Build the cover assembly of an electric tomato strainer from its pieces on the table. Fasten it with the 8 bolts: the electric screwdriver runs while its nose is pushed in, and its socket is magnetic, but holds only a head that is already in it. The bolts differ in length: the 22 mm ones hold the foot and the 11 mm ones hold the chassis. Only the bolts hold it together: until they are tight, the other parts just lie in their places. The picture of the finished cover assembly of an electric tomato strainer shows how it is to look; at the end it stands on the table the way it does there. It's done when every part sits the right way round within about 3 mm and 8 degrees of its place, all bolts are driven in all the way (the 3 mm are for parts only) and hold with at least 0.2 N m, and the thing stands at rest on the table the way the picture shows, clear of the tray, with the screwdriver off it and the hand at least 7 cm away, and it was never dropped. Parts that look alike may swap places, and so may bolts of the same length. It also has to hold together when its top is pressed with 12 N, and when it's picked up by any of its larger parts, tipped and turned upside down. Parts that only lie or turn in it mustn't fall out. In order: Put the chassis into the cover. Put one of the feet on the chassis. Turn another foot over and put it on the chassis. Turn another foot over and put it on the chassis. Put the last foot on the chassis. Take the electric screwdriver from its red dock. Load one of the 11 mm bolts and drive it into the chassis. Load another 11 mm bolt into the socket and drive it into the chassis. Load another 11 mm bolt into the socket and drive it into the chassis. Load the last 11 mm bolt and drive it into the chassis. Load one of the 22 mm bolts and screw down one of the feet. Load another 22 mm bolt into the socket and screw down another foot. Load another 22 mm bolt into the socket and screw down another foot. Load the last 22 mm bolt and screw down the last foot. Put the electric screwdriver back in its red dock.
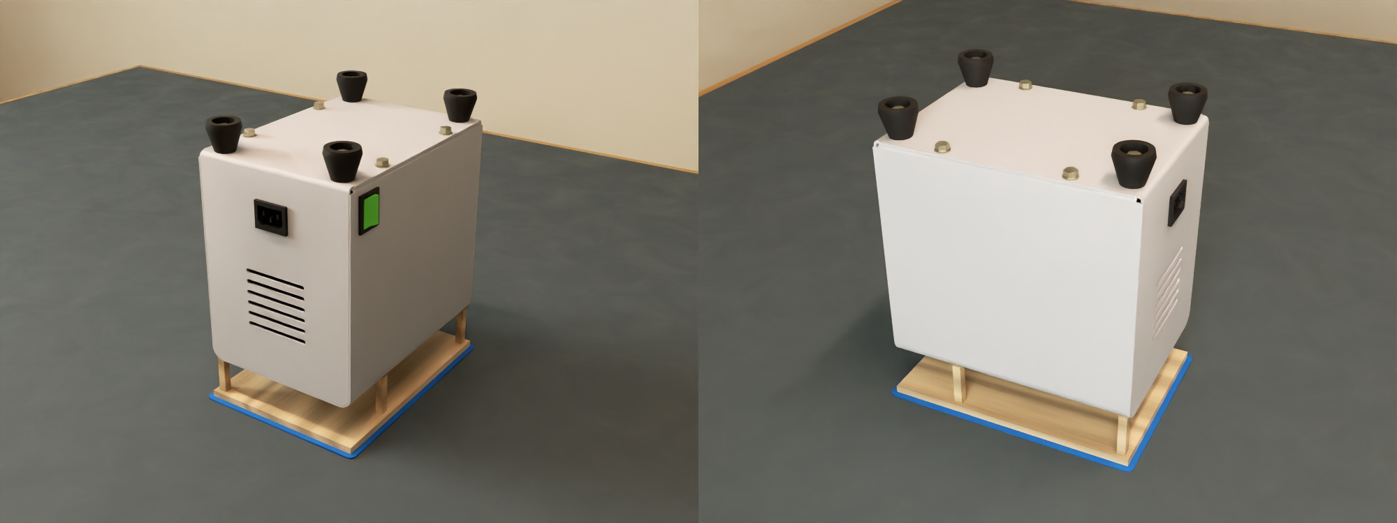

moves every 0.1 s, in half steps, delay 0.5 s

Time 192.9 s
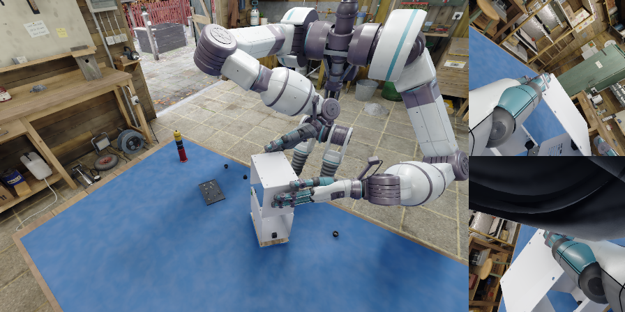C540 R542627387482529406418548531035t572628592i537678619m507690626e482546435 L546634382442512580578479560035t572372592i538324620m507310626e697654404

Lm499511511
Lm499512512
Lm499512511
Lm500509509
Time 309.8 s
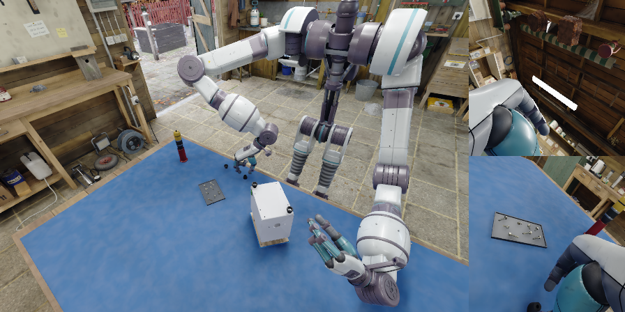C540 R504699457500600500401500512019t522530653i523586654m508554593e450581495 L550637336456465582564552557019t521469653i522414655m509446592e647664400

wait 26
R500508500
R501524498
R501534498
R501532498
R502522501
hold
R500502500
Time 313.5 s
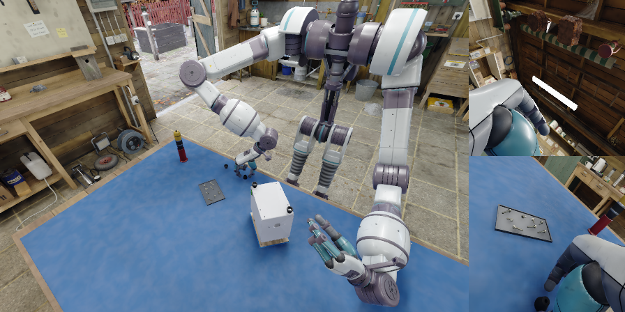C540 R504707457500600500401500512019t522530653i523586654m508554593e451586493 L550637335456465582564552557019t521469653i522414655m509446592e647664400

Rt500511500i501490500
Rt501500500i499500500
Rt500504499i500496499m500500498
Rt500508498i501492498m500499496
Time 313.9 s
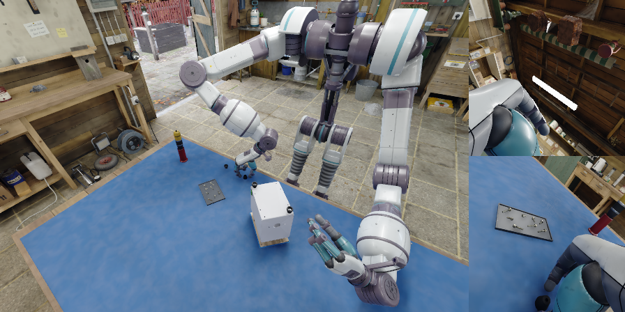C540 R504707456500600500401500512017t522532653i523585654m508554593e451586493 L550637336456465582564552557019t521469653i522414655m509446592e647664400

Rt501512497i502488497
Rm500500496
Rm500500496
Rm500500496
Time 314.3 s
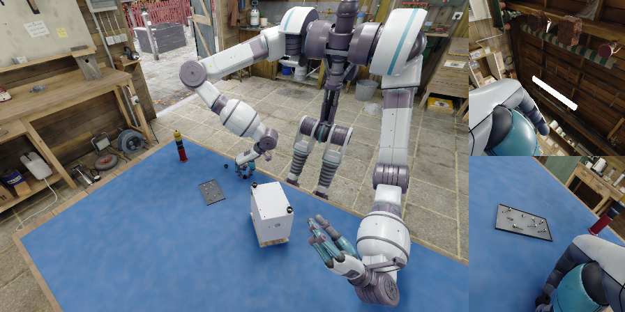C540 R504706456500600500401500512007t522539653i523578654m508554593e451586493 L550637336456465582564552557019t521469653i522414655m509446592e647664400

Rm500500496
Rm500500496
Rm500500496
Rm500500496
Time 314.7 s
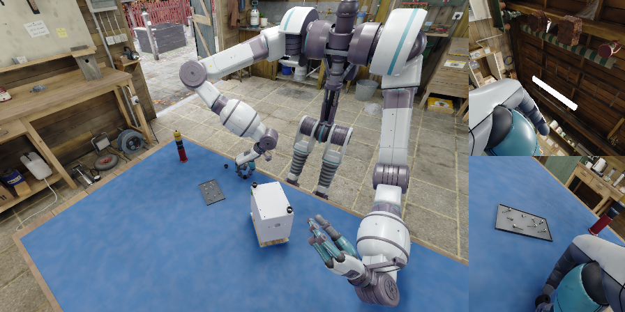C540 R504706456500600500401500512002t522542652i524575654m508554587e451586493 L550637336456465582564552557019t521469653i522414655m509446592e647664400

Rm500501497
hold
Rm500502499
hold
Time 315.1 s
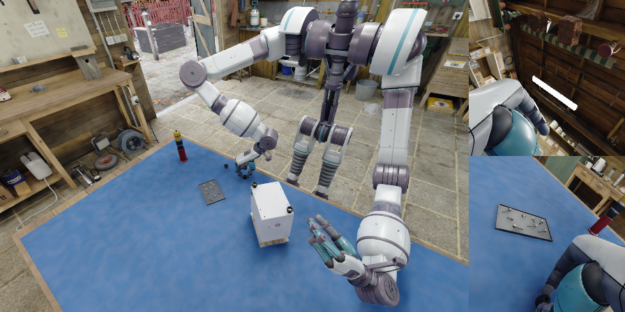C540 R504706456500600500401500512002t522542652i524575654m509554583e451586493 L550637336456465582564552557019t521469653i522414655m509446592e647664400

Rm500501499
hold
hold
hold
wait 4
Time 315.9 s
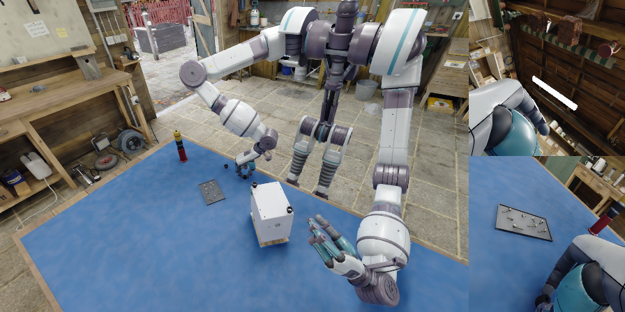C540 R504706456500600500401500512003t522542652i524575654m509556578e451586493 L550637336456465582564552557019t521469653i522414655m509446592e647664400

hold
hold
hold
hold
hold
Rt502509498
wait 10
Rt502510497
hold
hold
hold
hold
hold
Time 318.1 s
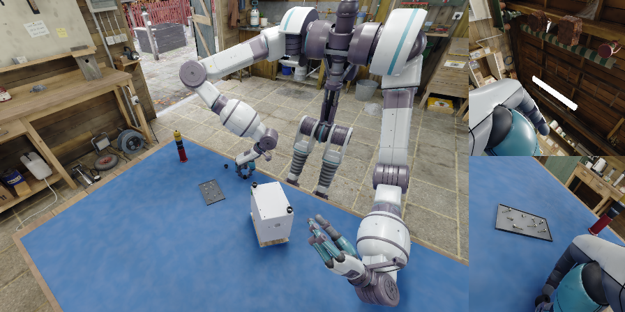C540 R504706456500600500401500512003t522542653i524575654m509556578e451586493 L550637336456465582564552557019t521469653i522414655m509446592e647664400

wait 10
Rt501509497
hold
hold
hold
hold
hold
hold
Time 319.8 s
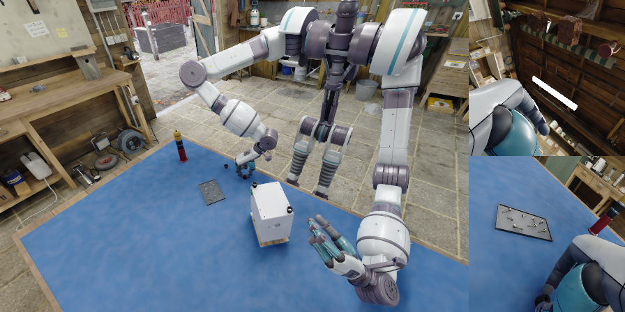C540 R504706456500600500401500512003t522542653i524575654m509556578e451586493 L550637336456465582564552557019t521469653i522414655m509446592e647664400

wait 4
Ri501491498
hold
hold
hold
R500500500 Lt500501500i500499500
R500480500 L496498507499496496500
R499454497 L491494516499494489500
R496432486495504490500t501510498i502490497e480466563 L489488530500490485500
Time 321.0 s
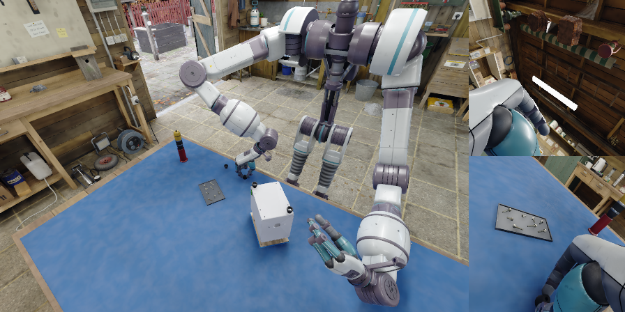C540 R504706456500600500401500512003t522542652i524575654m509556578e451586493 L550637336456465582564552557019t521469653i522414655m509446592e647664400

R494418473490506478500e475458601 L486484538500488481500
R489412463486506471500e476458623 L484484543501486477500
R485410453483506467500t501510497i501489497 L483484541501484475500
R486418445481506467500 L484486539501484475500
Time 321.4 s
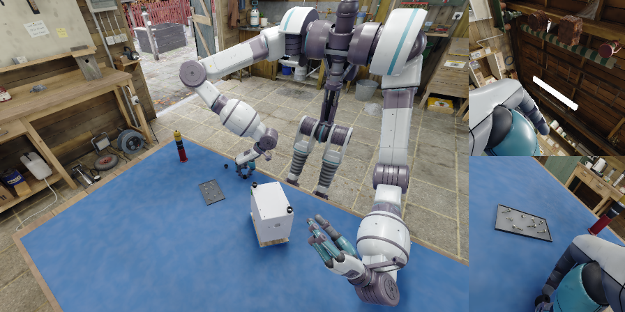C540 R504705456500600500401500512003t522542652i524575655m509556578e451585494 L549637336454465582564551557020t521470653i523414655m509446592e648664401

R492424439481506467500 L484482537500484475500
R499434437484508466500 L482486538500484475500
R503438438482508465500 L481486540501484475500
R505442437482506465500 L479486542501484477500e571478493
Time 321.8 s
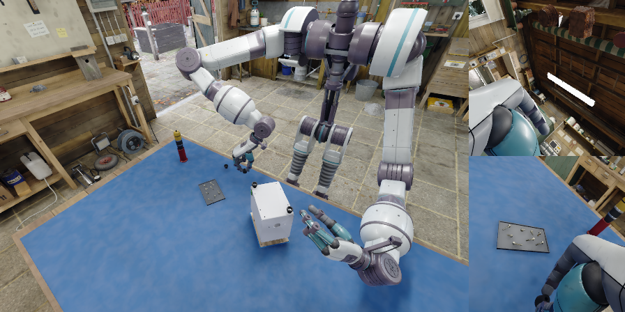C540 R503688451512599493402513515002t522543653i524575655m509556578e446576511 L546634343444473578566543562020t521470653i523413655m509446592e658667407

R505448437482506465500 L479484542499484477500
R507452431482508465500 L475484538498486479500
R511456424482508465500 L470490537501488484500
R516458421482508465500 L470494530501494490500
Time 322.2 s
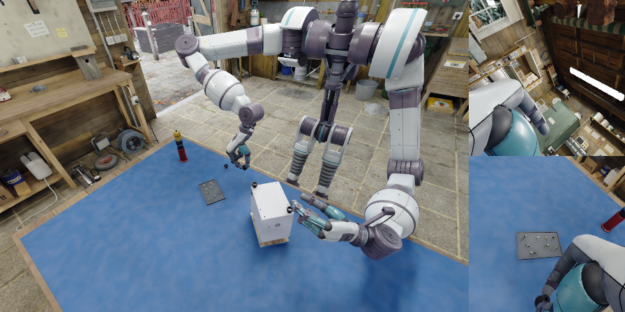C540 R503670436537590478411541517002t522543653i524575655m509556578e445566529 L541631352430486570565529571020t521470653i523413655m509446592e675666412

R519460426482508465500 L472496523
R518460428482508465500 L482498511
R518460428482506465500e498506485
R516458429482508465500
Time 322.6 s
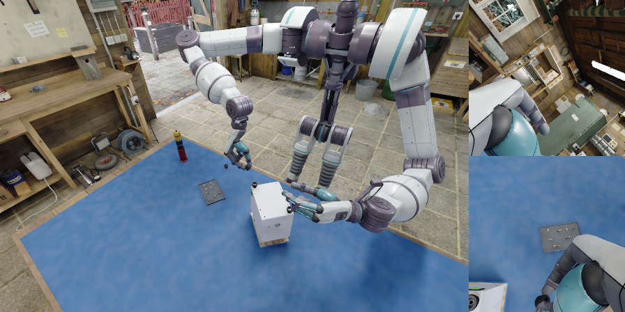C540 R505658422557575465425564514002t522543653i524575655m509556578e445564532 L535628361422498562561519577020t521470653i523413655m509446592e687659406

R513454431481508467500
R515454431481508467500
R518454430482508465500
R515458431482508465500
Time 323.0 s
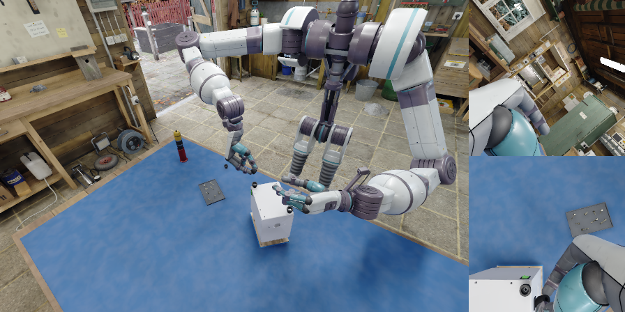C540 R509650407569556455441580510002t522543653i524575655m509556578e445565530 L530628365421500561560516578020t521470653i523413655m509446592e687658404

R512462435483508467500
R510470449485506474500
R508478463490504480500
R505488478493504487500
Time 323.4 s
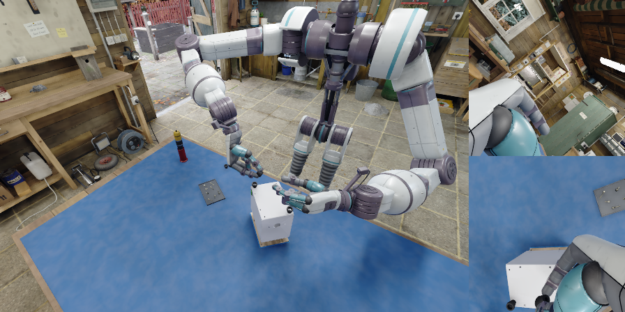C540 R513639392578532445462593500002t522543653i524575655m509556578e445568526 L530627365421500561560517578020t521470653i523413655m509446592e687658403

hold
hold
hold
hold
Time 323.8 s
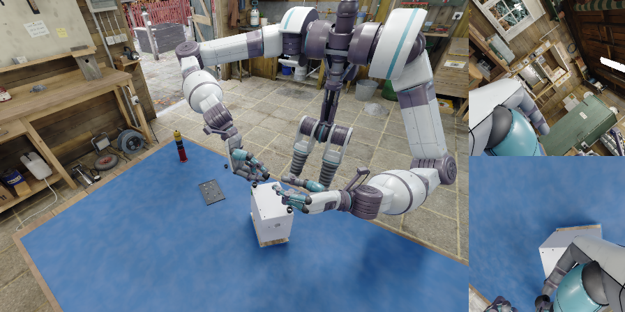C540 R516629379579508440483598491002t522543653i524574655m509556578e445574521 L530628364421500561560517578020t521470653i523413655m509446592e687658403

hold
hold
hold
hold
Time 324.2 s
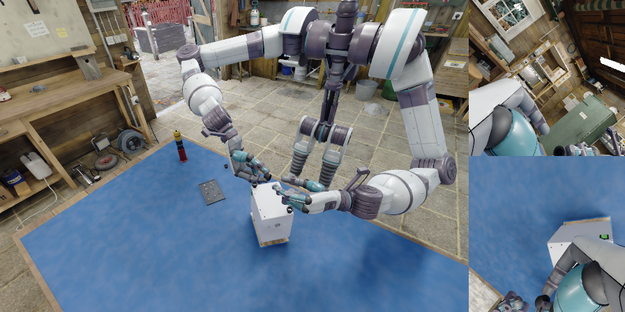C540 R517627376579502438489599488002t522543653i524574655m509556578e446576520 L530628365421500561560517578020t521470653i523413655m509446592e687658403

hold
hold
hold
hold
Ri502489496
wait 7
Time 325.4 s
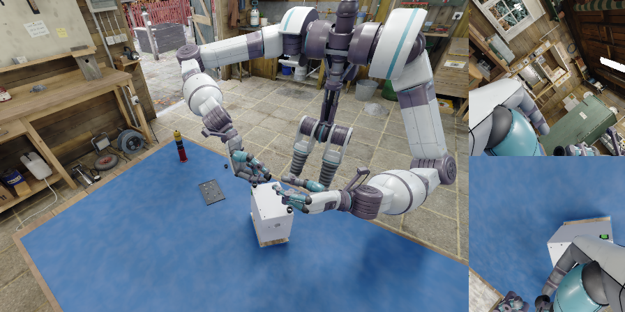C540 R517627376579501438489599488002t522542653i524574654m509556578e446576520 L530628365421500561560517578020t521470653i523413655m509446592e687658403

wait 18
L499500502
L486502510
L473504521500498500500
R500500500 L470500522
L477498520
L482498517
L484500518
L490498512
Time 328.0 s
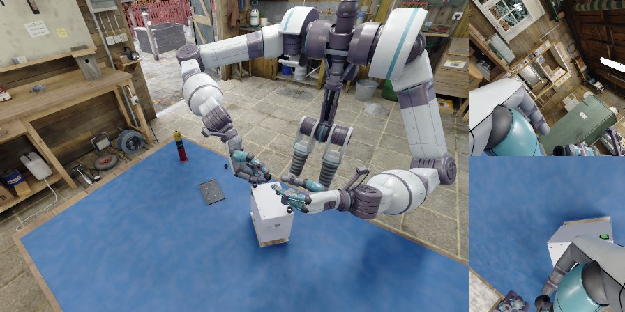C540 R517627376579502438489599488002t522542653i524574654m509556578e446576520 L529628365421500561560517578020t521470653i523413655m509446592e687658403

hold
hold
L500502500i500501500
Ri501490497 Lt500496500i500505500
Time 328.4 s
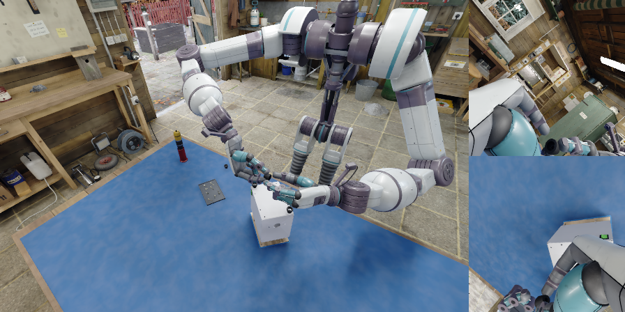C540 R517627376579501438489599488002t522542653i524574654m509556578e446576520 L523628370420500560560517579020t521470653i523413655m509446592e684659402

Lt500493500i501508500
Lt500490500i501510500
Lt500490500i500505500
Lt500496500i500505500
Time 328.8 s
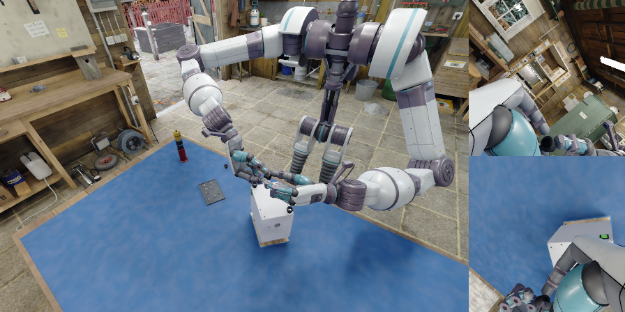C540 R517627376579501438489599488002t522542653i524574654m509556578e446576520 L522628371420500560559517579020t521470653i523413655m509446592e684659402

Lt500501500i500503499
Lt501498499i501508498m500500498
Lt501492497i502511496m500501496
Lt502490497i502511497
